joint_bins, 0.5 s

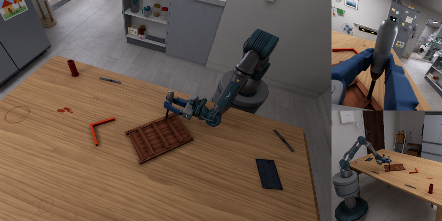R joints 22 39 112 -104 82 -28, 477 -434 157, -10 -99 0, -99 10 -1, 29. Torso joints 11. Base. Camera 1111 -303 887, -60 -13 -79, -32 94 9

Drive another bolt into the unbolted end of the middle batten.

128 127 128 128 128 126 0 128 128 128 128
